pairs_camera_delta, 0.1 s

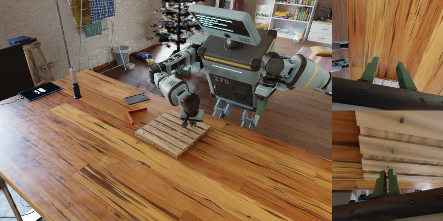R 144 73 1323, 16 54 83, -96 -12 26, 6. L 398 -3 1056, -1 85 53, -63 41 -66, 41. Base. Camera 818, 1 -85 -53

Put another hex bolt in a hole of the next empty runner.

R: position x=+0 y=+2 z=+1 grip=-6 | L: position x=+0 y=+0 z=+0 rotation rx=-0.1 ry=+0.0 rz=+0.0 | base forward=+0 left=+0 turn_left=+0.0
